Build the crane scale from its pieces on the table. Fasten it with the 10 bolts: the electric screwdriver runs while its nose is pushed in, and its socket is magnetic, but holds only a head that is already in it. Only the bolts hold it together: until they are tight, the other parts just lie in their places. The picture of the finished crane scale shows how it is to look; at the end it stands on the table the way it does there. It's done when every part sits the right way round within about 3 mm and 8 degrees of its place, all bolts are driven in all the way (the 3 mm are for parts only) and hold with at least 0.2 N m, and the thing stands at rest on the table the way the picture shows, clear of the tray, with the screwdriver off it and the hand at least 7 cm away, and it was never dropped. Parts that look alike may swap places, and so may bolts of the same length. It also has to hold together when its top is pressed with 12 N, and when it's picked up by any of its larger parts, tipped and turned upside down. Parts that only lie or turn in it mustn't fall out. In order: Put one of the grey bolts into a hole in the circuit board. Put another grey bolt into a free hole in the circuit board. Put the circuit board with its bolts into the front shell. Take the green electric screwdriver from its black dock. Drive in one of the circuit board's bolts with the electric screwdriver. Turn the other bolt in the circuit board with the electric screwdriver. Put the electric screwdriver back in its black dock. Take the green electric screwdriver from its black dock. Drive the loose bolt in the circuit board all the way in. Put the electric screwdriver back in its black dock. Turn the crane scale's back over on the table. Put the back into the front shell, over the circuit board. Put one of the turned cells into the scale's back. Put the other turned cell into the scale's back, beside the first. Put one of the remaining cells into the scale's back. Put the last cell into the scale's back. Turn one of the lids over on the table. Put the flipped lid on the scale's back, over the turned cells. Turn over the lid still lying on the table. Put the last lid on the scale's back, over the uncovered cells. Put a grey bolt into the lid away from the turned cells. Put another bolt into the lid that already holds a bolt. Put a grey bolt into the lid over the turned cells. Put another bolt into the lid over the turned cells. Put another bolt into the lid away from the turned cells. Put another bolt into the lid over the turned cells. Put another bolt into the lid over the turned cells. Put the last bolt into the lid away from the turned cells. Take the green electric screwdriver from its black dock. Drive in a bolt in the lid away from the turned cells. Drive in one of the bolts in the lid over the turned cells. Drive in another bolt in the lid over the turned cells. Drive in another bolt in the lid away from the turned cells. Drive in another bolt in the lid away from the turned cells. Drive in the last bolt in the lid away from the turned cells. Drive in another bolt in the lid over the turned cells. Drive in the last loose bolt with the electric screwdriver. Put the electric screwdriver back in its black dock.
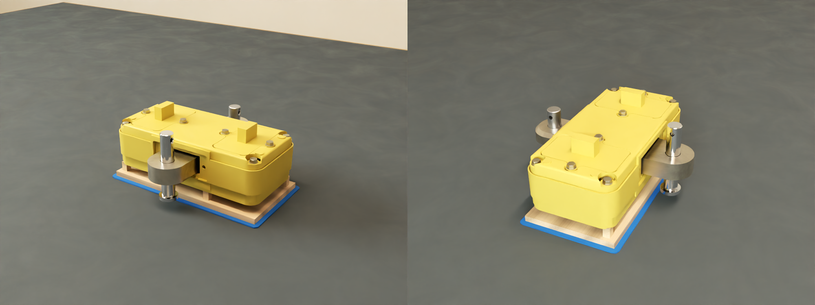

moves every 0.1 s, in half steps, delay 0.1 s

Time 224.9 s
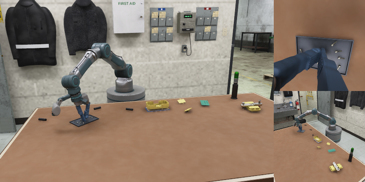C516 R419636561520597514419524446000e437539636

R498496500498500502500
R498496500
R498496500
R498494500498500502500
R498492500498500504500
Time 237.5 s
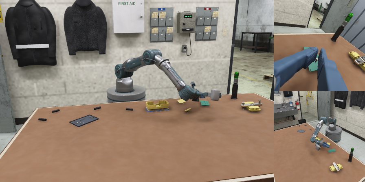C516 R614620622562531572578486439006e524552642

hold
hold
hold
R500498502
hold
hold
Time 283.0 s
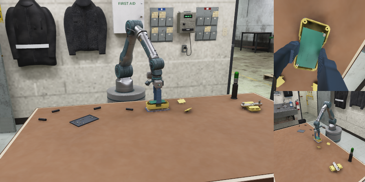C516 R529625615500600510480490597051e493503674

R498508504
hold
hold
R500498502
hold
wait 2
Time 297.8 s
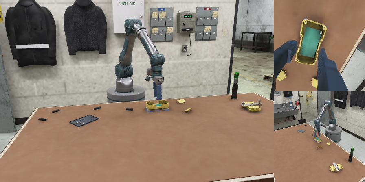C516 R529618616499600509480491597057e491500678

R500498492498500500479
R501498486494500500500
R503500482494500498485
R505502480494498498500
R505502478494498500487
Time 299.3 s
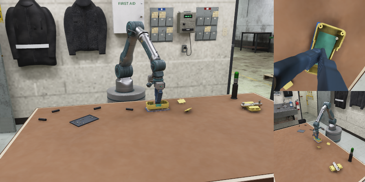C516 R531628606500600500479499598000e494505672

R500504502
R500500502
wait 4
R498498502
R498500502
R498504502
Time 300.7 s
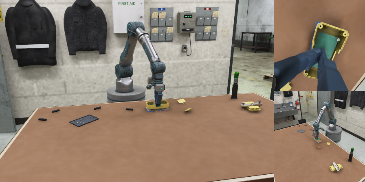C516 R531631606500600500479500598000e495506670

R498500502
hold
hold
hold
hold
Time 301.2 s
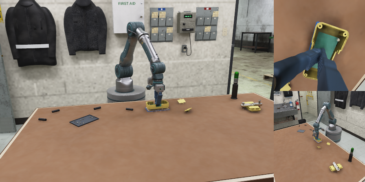C516 R531631606500600500479499598000e495506670

hold
R500500502
R500502500
R500502500500496500500
R502502498498492500500
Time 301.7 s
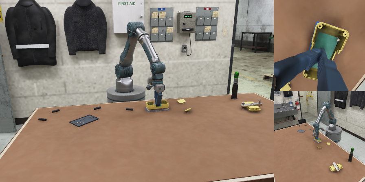C516 R531631606500600501479499598000e495506670

R504502500498496500500
R504502502498504500500
R502502504500510500500
R500502506500512500500
hold
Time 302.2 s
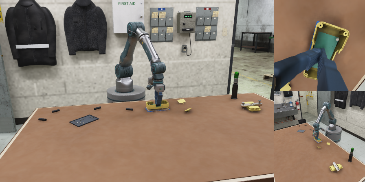C516 R531631606499600500479500598000e496506670

R498502506500498500500
R498502506500490500500
R496502506500488500500
R494502504500492500500
R494502502500498500500
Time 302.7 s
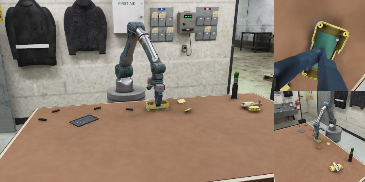C516 R531631606500600500476500597000e496506670

R496502500500506500500
R496502498500512500500
R498502498500510500500
hold
R500500500498496500500
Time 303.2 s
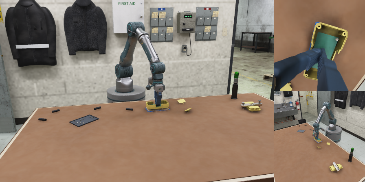C516 R531631606500600501482499598000e495506670

R502502500498488500500
R504502502500488500500
R504502502500494500500
R502502504500502500500
R502500506498508500500
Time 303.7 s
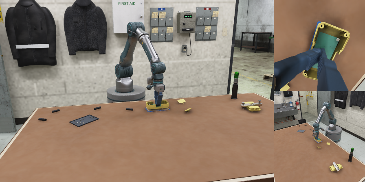C516 R531631606500600501476499597000e496506670

R500500506498512500500
R498502506500510500500
R496502504500500500500
R496502504500492500500
R496500502500490500500
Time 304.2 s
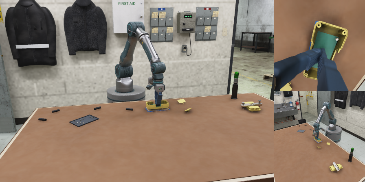C516 R531631606500600500480500598000e496506670

R496502502500490500500
R496502500500496500500
R496502500500504500500
R498502498
R500502498500504500500
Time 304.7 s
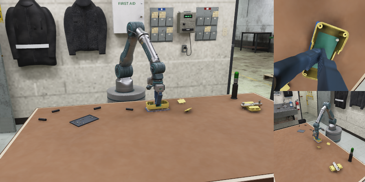C516 R531631606500600501478499598000e495506670

R500500500
R500502504
R500502504498500500500
hold
hold
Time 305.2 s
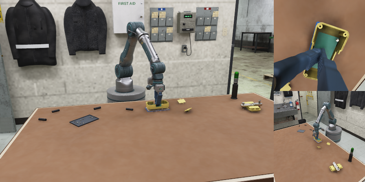C516 R531631606500600500479500598000e495506670

hold
hold
R500500504
R500498502
R500494502
R500484502
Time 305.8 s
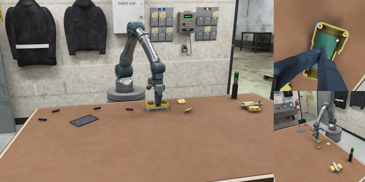C516 R531631606500600500479500598000e495506670

R500470504500500500514
R498456504500500500507
R498450502500500500537
R500446502
R500450502500500500540
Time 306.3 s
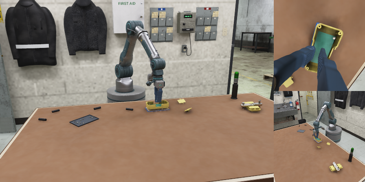C516 R531624606500600500479500598013e493503674

R500462502500500500540
R500476500500500500527
hold
hold
hold
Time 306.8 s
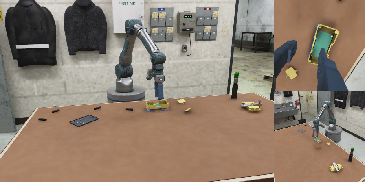C516 R531616606500600500479499598057e492501677

hold
R498496502
hold
hold
hold
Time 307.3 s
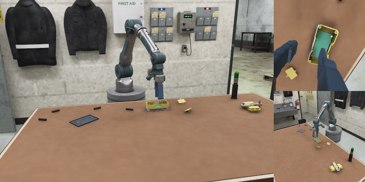C516 R531616606500600500479499598057e492501677

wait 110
R498498504500500500493
hold
R496502502498500500482
R494504502
R492506502500500500485
R492508500
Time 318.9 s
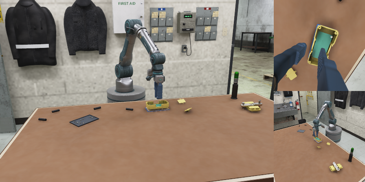C516 R530617606500600500479500598035e491501677

R492510500500500500489
R494512500
R496512502500500500494
R496516502
R498520502
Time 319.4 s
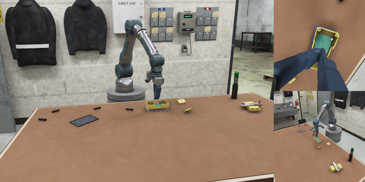C516 R529620606499600500479499598000e492502675

R498524502
R500526502
R498528502
R498524502
R498518502
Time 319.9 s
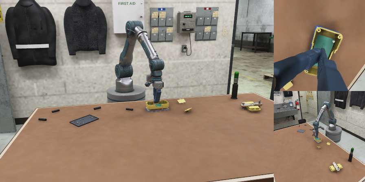C516 R529627606499600501479499598000e493504672

R498510504
R498504504
hold
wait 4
R500500502
R500502502
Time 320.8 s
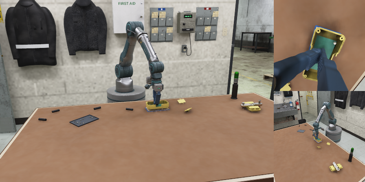C516 R529630606499600500479499598000e494505671

R500502502
R500502502
R500502502
R500502502
R500502500
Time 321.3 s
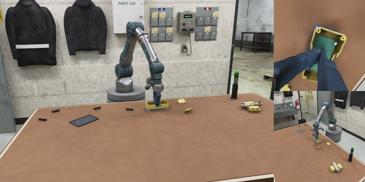C516 R529631606499600501479499598000e494506670

R500498502
hold
hold
hold
hold
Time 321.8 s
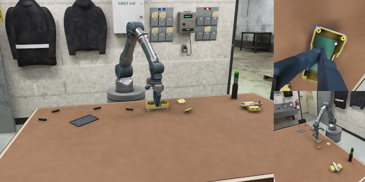C516 R529631606499600501479499598000e494506670

hold
hold
hold
hold
hold
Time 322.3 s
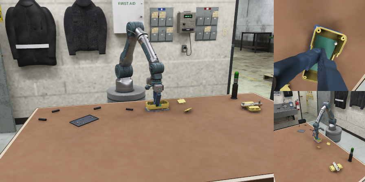C516 R529631606499600501479499598000e494506670

R498500502
hold
R500502502
hold
hold
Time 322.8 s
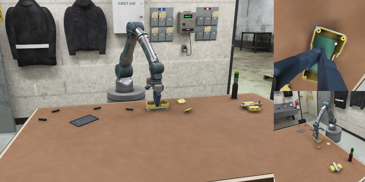C516 R529631606500600500479499598000e494506670

hold
hold
R502502504
R500502504
R500502504
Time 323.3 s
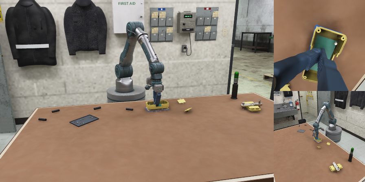C516 R529631606499600501479499598000e495506670

R502502504
hold
R500502506
hold
R500502506
